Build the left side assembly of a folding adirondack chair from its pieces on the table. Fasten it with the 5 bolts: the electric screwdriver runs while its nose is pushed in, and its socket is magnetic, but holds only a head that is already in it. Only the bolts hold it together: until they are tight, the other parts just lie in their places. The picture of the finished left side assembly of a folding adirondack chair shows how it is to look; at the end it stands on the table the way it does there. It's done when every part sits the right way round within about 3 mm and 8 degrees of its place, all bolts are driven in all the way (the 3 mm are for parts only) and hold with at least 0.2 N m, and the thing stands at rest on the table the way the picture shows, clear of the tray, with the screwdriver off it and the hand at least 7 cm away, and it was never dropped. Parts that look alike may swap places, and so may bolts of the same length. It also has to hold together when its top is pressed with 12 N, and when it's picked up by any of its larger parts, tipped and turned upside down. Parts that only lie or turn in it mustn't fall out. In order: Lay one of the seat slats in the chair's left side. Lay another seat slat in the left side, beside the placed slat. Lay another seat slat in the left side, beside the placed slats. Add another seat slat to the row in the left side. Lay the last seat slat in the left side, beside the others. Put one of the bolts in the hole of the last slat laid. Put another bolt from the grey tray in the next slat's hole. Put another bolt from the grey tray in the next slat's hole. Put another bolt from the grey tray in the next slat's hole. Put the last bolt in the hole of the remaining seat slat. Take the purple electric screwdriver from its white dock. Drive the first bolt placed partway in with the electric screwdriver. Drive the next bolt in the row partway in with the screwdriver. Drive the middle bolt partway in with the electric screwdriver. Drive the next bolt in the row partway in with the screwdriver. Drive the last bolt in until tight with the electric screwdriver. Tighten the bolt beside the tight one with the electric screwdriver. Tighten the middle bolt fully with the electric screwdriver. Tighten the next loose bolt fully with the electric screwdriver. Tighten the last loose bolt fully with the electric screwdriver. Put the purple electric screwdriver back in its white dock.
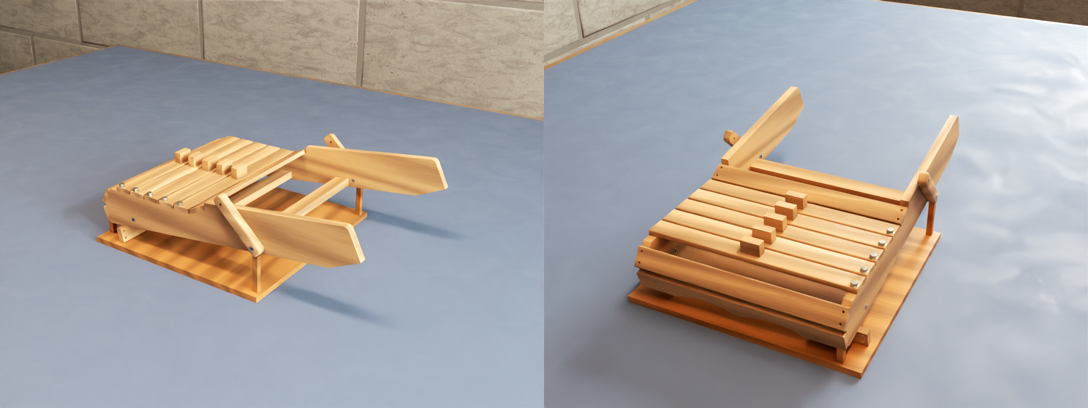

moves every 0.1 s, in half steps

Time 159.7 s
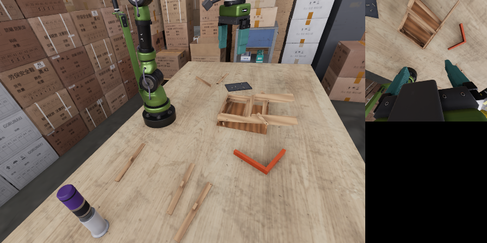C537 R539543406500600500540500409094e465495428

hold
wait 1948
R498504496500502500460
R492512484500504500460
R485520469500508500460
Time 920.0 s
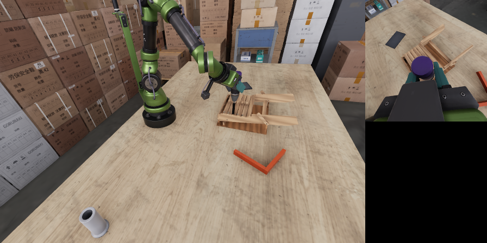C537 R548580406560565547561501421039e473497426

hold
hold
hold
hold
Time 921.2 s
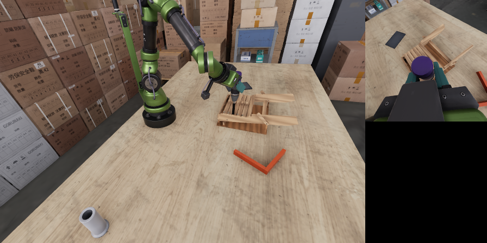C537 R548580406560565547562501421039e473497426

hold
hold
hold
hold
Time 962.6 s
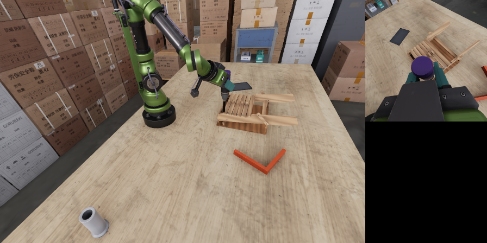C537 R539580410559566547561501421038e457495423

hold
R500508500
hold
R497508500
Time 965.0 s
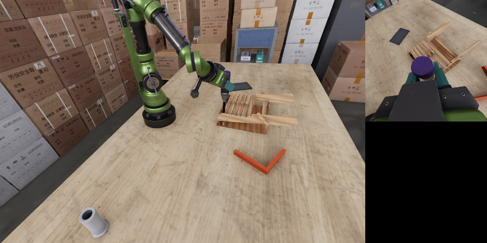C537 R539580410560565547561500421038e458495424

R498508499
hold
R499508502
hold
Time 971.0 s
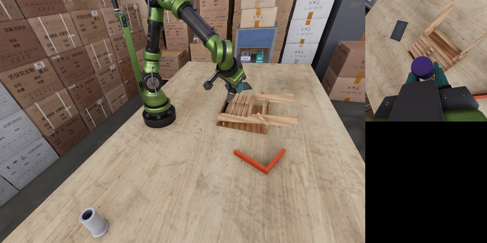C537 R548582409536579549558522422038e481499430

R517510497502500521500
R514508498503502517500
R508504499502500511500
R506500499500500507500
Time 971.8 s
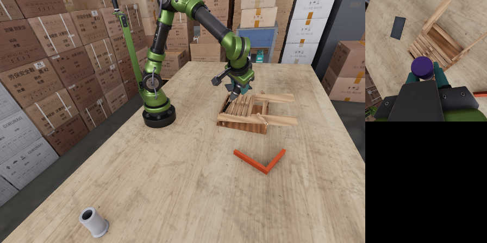C537 R551582408526582550554531422038e489502431

R493482500499500484500
R486480499498500476500
R484478498497500470500
R482480497497500470500
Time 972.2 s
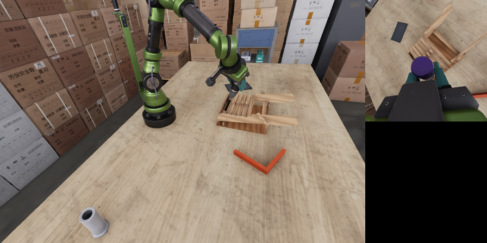C537 R549578408539578549559520421038e478498429

R481484499496500472500
R481486499497500473500
R484490498498500476500
R487496498497500483500
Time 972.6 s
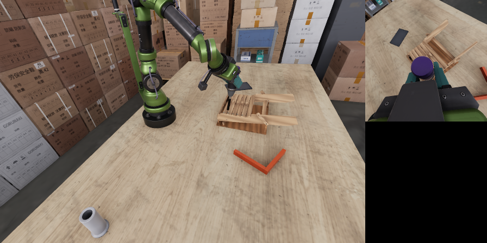C537 R545575408554570547561506421038e464495425

R490498500498500489500
R494498501500500493500
R497498500501498496500
R498500499
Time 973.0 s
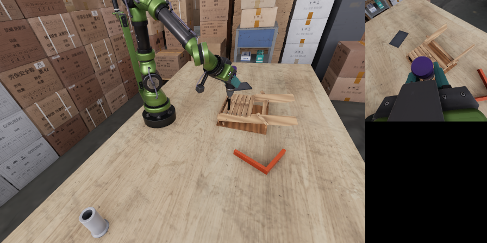C537 R543575408558566547562501421038e461495424

R500502500
R500500500
hold
hold
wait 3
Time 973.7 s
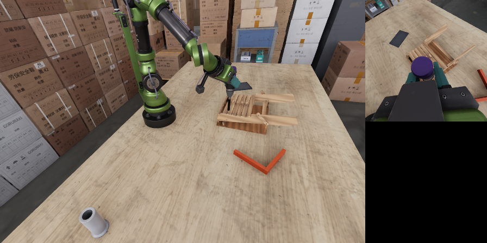C537 R543576408558566547562501422038e461495425

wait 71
R500500500
R500504497498502499500
R498506496
R500506497
R498506499
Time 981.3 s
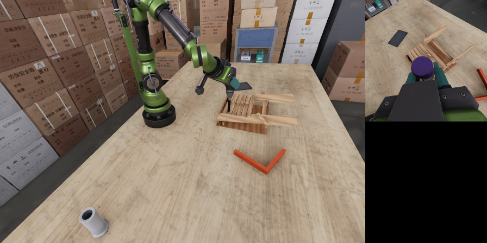C537 R543577407559566546561500421038e462495425

R499506502
R500504500
R500504500
R500504500
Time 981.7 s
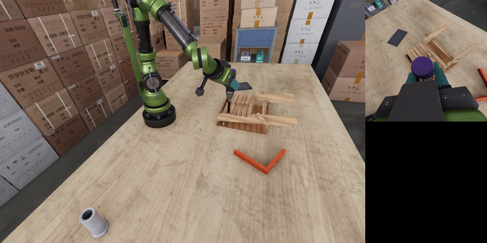C537 R543578407559566546561500421038e463495425

R499506502
R500506500
R498506499
R498508499
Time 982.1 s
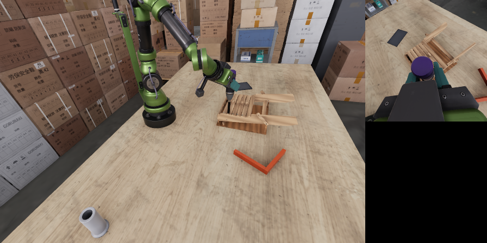C537 R543579407559566546561500421038e464496425

R498510499
R500510500
R499510502
R499508504500498500500
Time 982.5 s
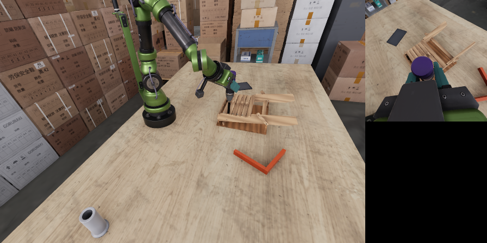C537 R543580407559567546561500421038e465496426

R499508504
R500510503
hold
R501512506
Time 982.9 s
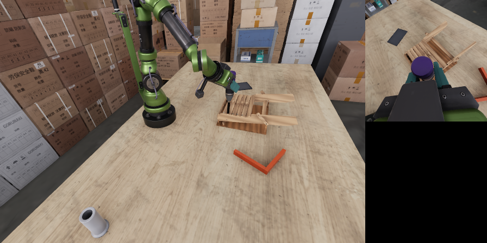C537 R543580407559566547562501421038e466496426

hold
hold
hold
R500512500
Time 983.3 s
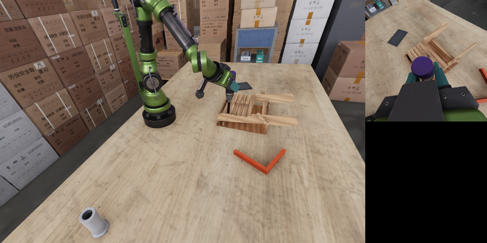C537 R543580407559565547561501421038e466496426

hold
R499512502
hold
hold
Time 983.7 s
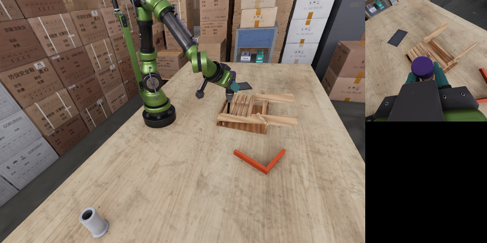C537 R543580407559565547561501421038e467496426

R499512502
hold
hold
hold
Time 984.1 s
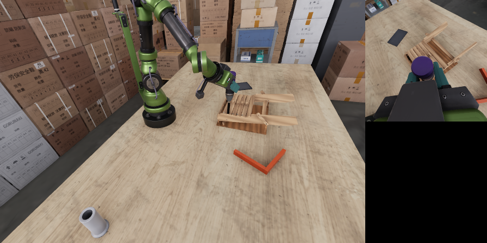C537 R543581407559566547562501421038e467496426

hold
R500508500
hold
hold
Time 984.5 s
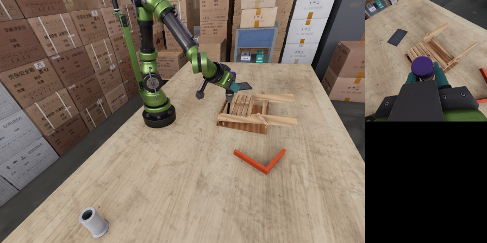C537 R543581407559566547562501421038e468496426

hold
hold
hold
hold
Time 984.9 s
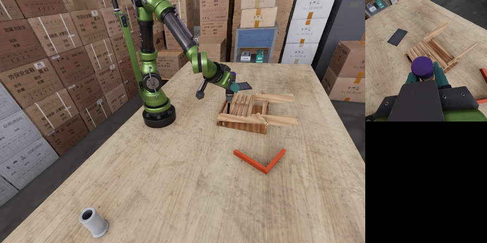C537 R543581407559566547562501421038e468496426

hold
hold
hold
hold
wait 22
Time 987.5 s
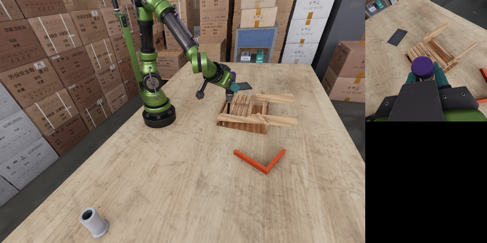C537 R543581407559566547562501421038e468496426

hold
hold
hold
hold
R500506500499500502500
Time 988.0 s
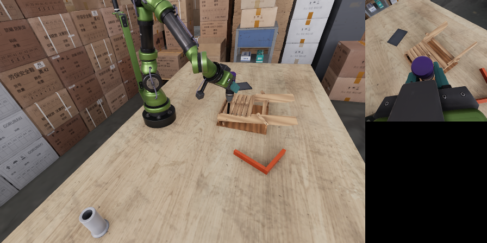C537 R543581407559566547562501421038e468496426

R503502500499500504500
R507500500500498510500
R512502501499498514500
R517504500500500520500
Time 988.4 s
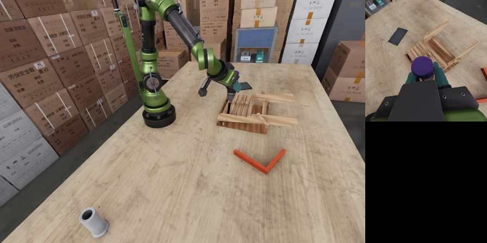C537 R545580407554570548562506422038e470496427

R522508501502500524500e555510520
R523508499503500527500
R524510498503500527500
R525512496503502527500
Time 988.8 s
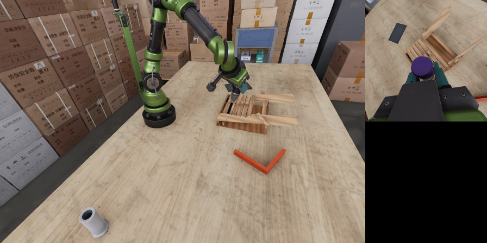C537 R551581407539578549560519422038e483499431

R524512498503500527500
R518512499501500523500
R514510498501500518500
R510506500502500514500
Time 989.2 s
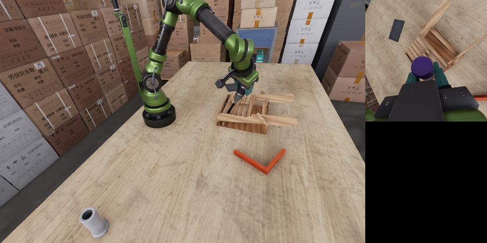C537 R555583406527582551556530423038e494504432

R507502500500500510500
R504498501
R501494498500500503500
R498490499
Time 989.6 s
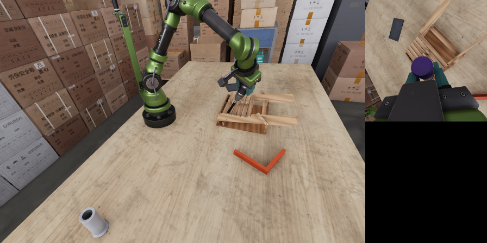C537 R556583406524583551555532423038e496505432

R498486499501500496500
R496482499498500489500
R490482500497500480500
R484482498497500473500
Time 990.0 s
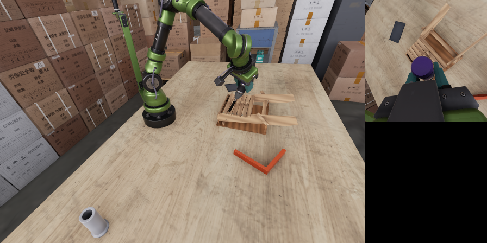C537 R554579406533580549558524422038e490502432

R480480498497500470500
R480480498497500470500
R480484498497500473500
R481490499498500476500
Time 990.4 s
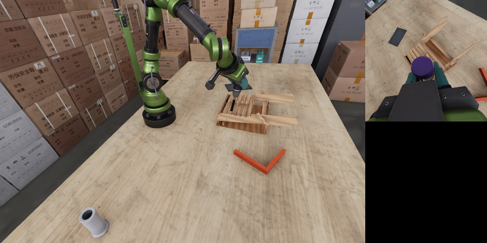C537 R550576406550573547561509422038e476497429

R484494498498500479500
R488496499497500483500
R493498500498500489500
R496500499
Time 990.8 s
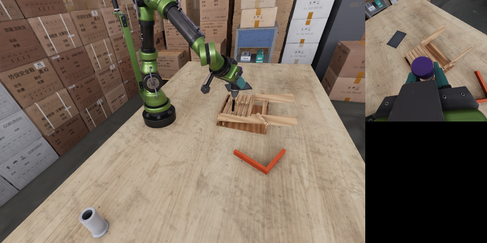C537 R548576406558567546562501422038e469496427

R497502500500500497500
hold
hold
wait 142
R500500500
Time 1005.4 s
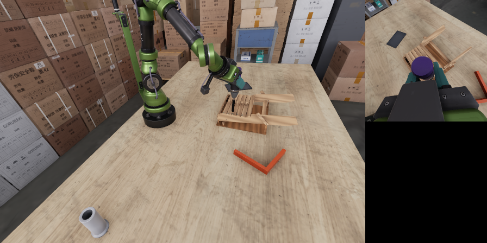C537 R547576406558567546562500422038e468496427

R500504500
R500506500
R500506500
R500506500
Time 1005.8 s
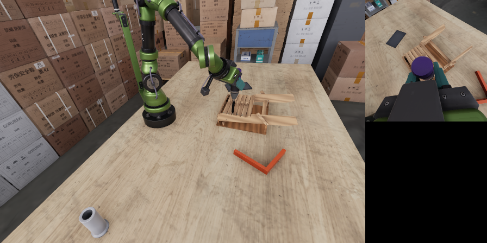C537 R548578406558567546562500422038e470496427

R500504500
R500504500
R500504500
R500504500
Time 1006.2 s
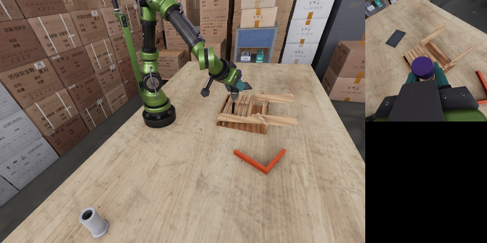C537 R548579406558567546562500422038e471496427

R500504500
R500504500
R498504499
R498506499
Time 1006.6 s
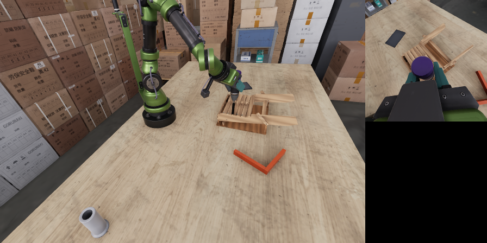C537 R548579406558567546562500421038e472496427

R497508500
R499508502
R499510502
hold
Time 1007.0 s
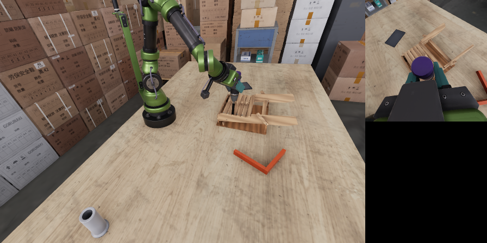C537 R547580406559566546562500421038e473497427

R500508500
R500508500
hold
hold
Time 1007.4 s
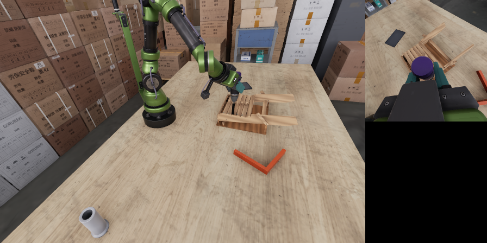C537 R548580406559566546562501421038e474497427

R499508502
hold
hold
R500508500
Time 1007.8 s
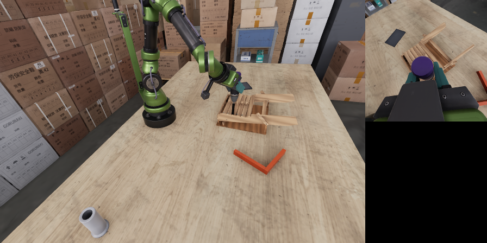C537 R548581406558566547562500422038e474497427

hold
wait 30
R500504500
R503500500499500504500e510502507
R507500500499500509500
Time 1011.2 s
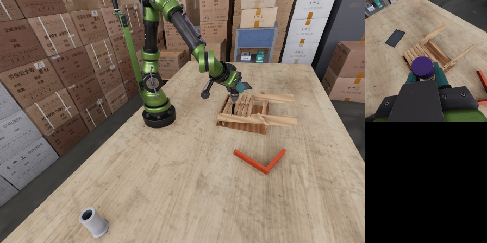C537 R548580406558567547562501421038e475497428

R513502499499500514500
R518504499501500518500
R522506496502500524500
R525506496503500527500
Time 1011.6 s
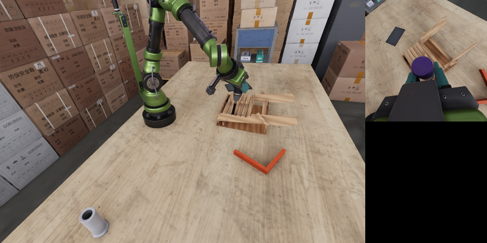C537 R552580405548574548562510422038e482499430

R528508496503500527500
R528508496501502526500
R526508499501502523500
R521508498503500520500
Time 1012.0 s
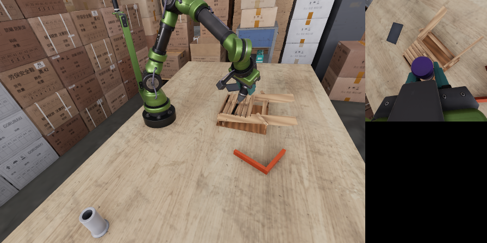C537 R557582405532581549558524422038e494504432

R516506499501500516500
R511504498502502511500
R508500499501500506500
R506496499500500503500
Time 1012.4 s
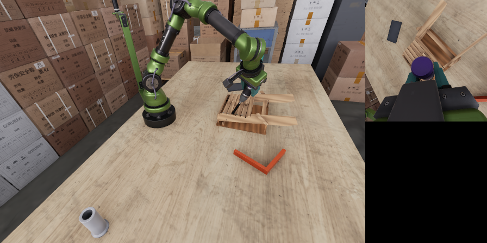C537 R560583404525583550555531422038e500508432

R503492500
R498490499
R496486499501500496500
R493484500499500487500
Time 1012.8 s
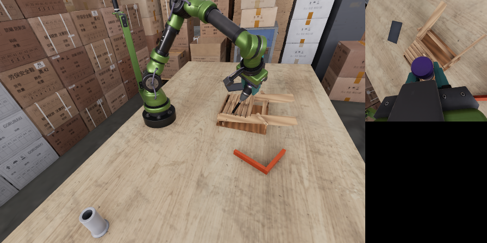C537 R560581404525583550555530422038e499507432

R490480500498500479500
R484480501496500475500
R480480498496500472500
R480482498497498470500
